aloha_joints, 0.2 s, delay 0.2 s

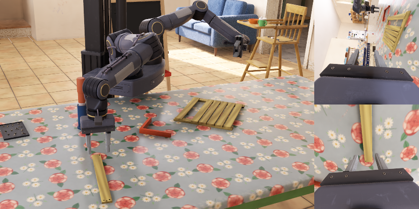R joints 43 66 -81 61 70 75 131, 216 -740 808, 0 0 -100, -82 -58 0, 52. L joints 50 60 38 72 31 86 -30, 521 225 982, 0 -100 -1, -1 1 -100, 46. Torso joints 510. Base. Camera 802 -1834 1446, -30 88 -36, 94 33 2
[0.866, 1.055, 0.662, 1.248, 0.540, 1.503, -0.524, 0.42, 0.758, 1.158, -1.414, 1.061, 1.223, 1.303, 2.288, 0.47, 0.510, 0.000, 0.000, 0.000]

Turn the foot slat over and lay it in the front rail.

[0.866, 1.056, 0.662, 1.248, 0.540, 1.503, -0.525, 0.42, 0.782, 1.181, -1.398, 1.032, 1.235, 1.282, 2.315, 0.47, 0.510, 0.000, 0.000, 0.000]
